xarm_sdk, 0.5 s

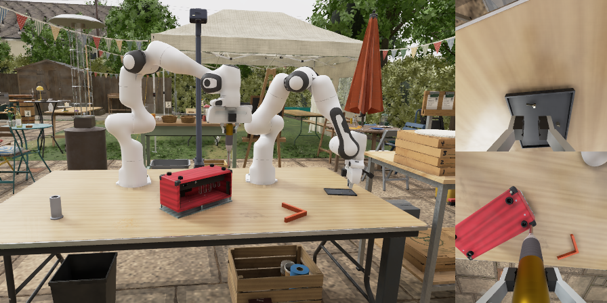R 374 119 1100, -2 0 -100, -11 99 0, 34. L 280 781 799, -2 -6 -100, 95 -30 0, 17. Camera 1767 -81 1281, -97 14 -19, 13 99 2
right.set_servo_cartesian([373.6, 119.0, 1100.0, 179.8, -1.4, -174.0])
right.set_gripper_position(357)
left.set_servo_cartesian([280.0, 781.0, 799.4, 179.8, 3.8, 72.5])
left.set_gripper_position(183)

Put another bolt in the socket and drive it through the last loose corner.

right.set_servo_cartesian([373.6, 119.1, 1093.1, 179.8, -1.5, -173.9])
right.set_gripper_position(252)
